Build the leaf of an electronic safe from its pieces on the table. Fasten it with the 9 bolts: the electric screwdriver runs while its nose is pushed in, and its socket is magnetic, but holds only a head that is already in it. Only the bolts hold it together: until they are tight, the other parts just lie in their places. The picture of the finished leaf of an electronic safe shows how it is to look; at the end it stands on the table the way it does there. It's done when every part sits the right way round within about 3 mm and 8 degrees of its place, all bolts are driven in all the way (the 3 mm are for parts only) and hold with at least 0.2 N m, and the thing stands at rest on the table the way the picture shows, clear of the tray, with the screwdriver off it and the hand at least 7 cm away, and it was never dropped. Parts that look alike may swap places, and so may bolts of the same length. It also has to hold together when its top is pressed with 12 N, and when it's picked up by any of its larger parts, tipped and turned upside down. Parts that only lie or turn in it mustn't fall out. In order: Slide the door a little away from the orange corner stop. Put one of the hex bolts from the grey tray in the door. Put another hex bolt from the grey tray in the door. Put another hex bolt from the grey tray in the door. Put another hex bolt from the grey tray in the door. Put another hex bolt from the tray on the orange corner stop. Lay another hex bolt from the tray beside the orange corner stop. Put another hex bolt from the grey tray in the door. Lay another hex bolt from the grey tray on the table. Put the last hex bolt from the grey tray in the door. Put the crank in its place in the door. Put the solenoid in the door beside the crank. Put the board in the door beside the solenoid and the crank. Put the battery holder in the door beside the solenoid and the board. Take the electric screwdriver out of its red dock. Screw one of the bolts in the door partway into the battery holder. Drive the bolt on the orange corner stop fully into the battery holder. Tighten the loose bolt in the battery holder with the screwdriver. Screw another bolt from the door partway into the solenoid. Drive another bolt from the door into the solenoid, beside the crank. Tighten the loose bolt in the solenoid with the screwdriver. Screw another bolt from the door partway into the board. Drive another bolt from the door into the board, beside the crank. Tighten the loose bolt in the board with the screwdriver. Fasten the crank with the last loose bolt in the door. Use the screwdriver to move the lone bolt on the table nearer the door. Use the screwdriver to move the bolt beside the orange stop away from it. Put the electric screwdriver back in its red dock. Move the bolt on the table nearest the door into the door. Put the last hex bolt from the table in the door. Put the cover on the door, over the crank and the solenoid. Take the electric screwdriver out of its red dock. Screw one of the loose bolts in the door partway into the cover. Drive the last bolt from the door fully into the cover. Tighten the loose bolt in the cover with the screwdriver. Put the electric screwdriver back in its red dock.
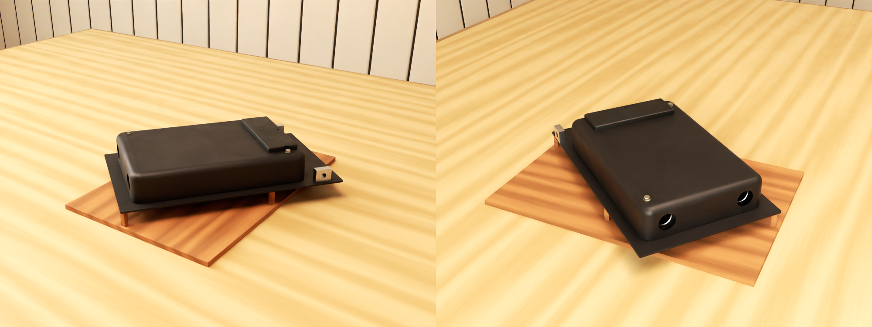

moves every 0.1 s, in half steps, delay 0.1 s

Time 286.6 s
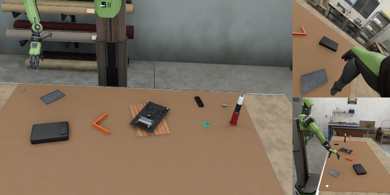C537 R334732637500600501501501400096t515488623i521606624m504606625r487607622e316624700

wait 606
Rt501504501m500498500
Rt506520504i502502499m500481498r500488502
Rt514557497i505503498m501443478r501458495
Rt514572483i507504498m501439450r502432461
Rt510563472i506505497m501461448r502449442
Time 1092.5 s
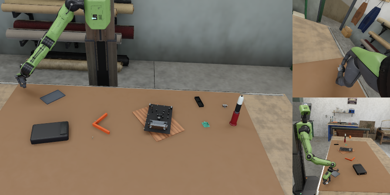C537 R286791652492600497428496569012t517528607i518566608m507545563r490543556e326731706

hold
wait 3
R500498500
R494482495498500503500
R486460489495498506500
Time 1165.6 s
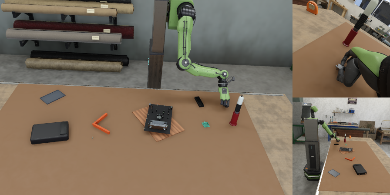C537 R652798631511599500501500400002t518535606i521559609m506544563r490542557e573735662

R500452500493502500500i499489493
R500464500t501510495
R500484500497500501500t501509495i502490494
hold
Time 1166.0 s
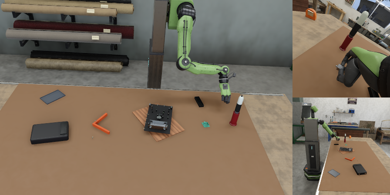C537 R651789630511599496500496400002t518535606i520559609m506545562r489543556e572732659

hold
Ri502491495
Rt501508496
hold
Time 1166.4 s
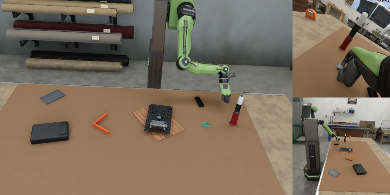C537 R651789630511599496500496400002t518535606i518559608m506545562r489543556e572732659

hold
hold
hold
hold
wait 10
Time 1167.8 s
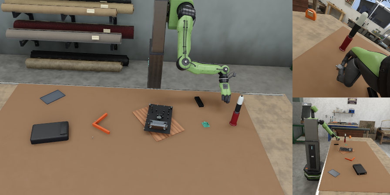C537 R651789630511599496500496400002t518535606i519558608m506545562r489543556e572732659

hold
hold
Ri501492495
hold
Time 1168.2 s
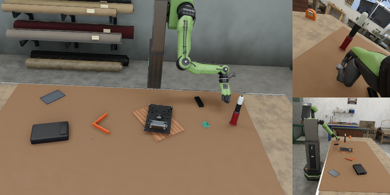C537 R651789630511599496500496400002t518535606i519558608m506545562r489543556e572732659

Rt501507496
hold
hold
Rt501508496
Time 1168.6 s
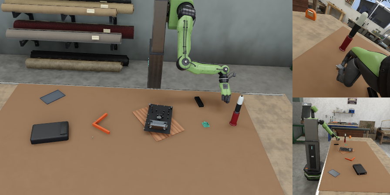C537 R651789630511599496500496400002t518535606i518558608m506545562r489543556e572732659

hold
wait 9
R502494494499510497500
R502488485499524497500t500508496
R504484479499534494500
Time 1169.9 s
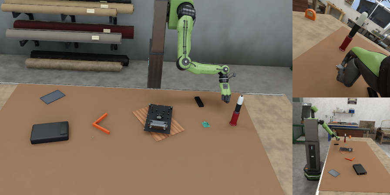C537 R651789630511599495498496400002t519535606i518558608m506545562r489543556e572732659

R505482477499536494500
R503482476498536496500
R501482477498536496500
R498480480498538496500
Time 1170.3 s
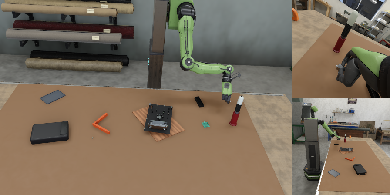C537 R652785625513599492473495404002t518535606i518558608m506545562r489543556e579732660

R496478483498538496500
R497476486498536496500
R497476486496536495500
R498474489496536495500
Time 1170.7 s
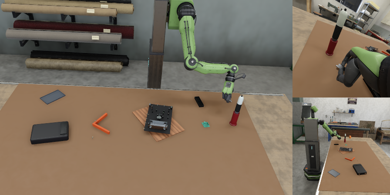C537 R652781621513598487449495414002t518535606i518558608m506545562r489543556e585732660

R496474491497538498500
R495474492497538498500
R497474493497536498500
R497478498497526498500
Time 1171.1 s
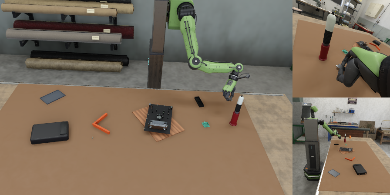C537 R651776619511597480425495434002t518535606i518558608m506545562r489543556e594730660

hold
R498496499500504500500
R498498499
R500500500500500500500
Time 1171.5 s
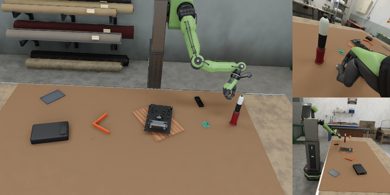C537 R651773618510597478420495441002t518535606i518558608m506545562r489543556e596729660

hold
R498500499i502491495 B500500496
R492500495499502502500 B500500487
R481502485495506504500 B500500475
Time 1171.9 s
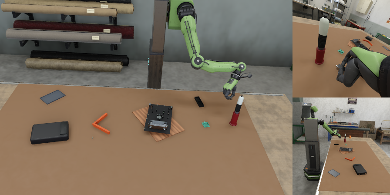C537 R650774618509597478419494441002t518535606i518558608m506545562r489543556e594729660

R471504475494510506500 B500500462
R463506471494510506500 B500500451
R461508472493510505500i501492495 B500500441
R463508477493510505500t500507497 B500500433
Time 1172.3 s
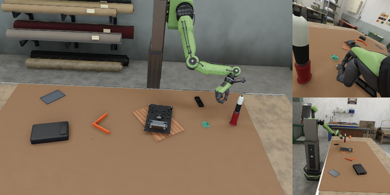C537 R631774605502597474412490454002t518535606i519558608m506545562r489543556e584728655

R465506480495510506500 B500500426
R470504484498508506500 B500500422
R476504490498506506500 B500500419
R483502495497504503500 B500500418
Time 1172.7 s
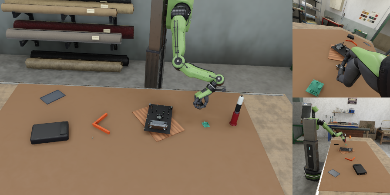C537 R590776590490595472403484480002t518535606i518558608m506545562r489543556e560727651

R490500498 B500500419
B500500422
R504498502 B500500426
R514496502500498498500 B500500433
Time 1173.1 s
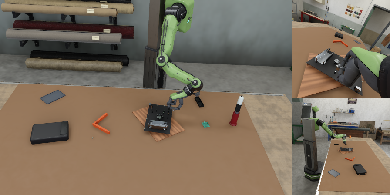C537 R548776586482595474402483505002t518535606i518558608m506545562r489543556e535727653

R524494503502494496500 B500500441
R532494504502492494500 B500500452
R538492502501492494500 B500500462
R542492500501490492500 B500500474
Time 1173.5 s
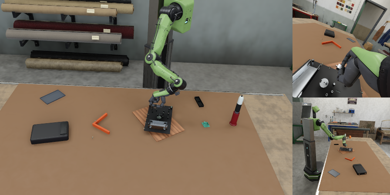C537 R523776590481596478403485518002t518535606i518558608m506545562r489543556e518728658

R546490498501490492500 B500500486
R548492497500490490500
R544492497500490492500
R533496500501492494500
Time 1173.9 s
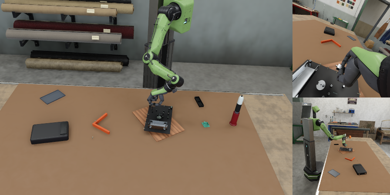C537 R525774592489597478402492516002t518535606i518558608m506545562r489543556e517729660

R518498500501494496500
hold
hold
hold
